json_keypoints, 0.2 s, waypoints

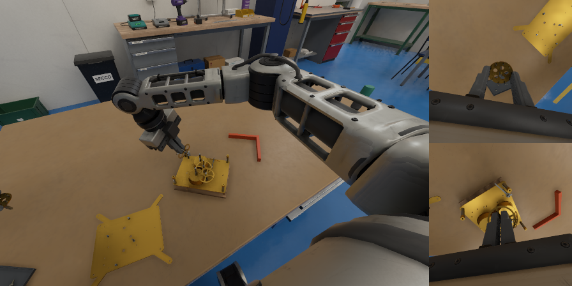R 472 -78 125, -1 -36 -93, 66 -70 26, 4. L 419 298 197, 4 -8 -100, -93 -37 -1, 37. Base. Head -25 45. Camera 114 -34 492, 64 -30 -71, -42 -91 0
{"right": {"points": [473.3, -35.2, 236.8, 464.3, -69.6, 121.6, 480.3, -86.5, 127.9]}, "left": {"points": [414.6, 307.4, 316.2, 392.8, 287.5, 196.4, 445.8, 308.7, 196.9]}, "base": [0.0, 0.0, 0.000], "head": [-0.431, 0.786]}

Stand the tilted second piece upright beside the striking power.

{"right": {"points": [465.6, -40.6, 235.8, 466.8, -74.0, 120.1, 475.3, -90.8, 126.8]}, "left": {"points": [414.7, 307.7, 316.0, 396.9, 289.5, 196.3, 441.0, 307.7, 196.5]}, "base": [0.2, -0.1, 0.000], "head": [-0.429, 0.785]}
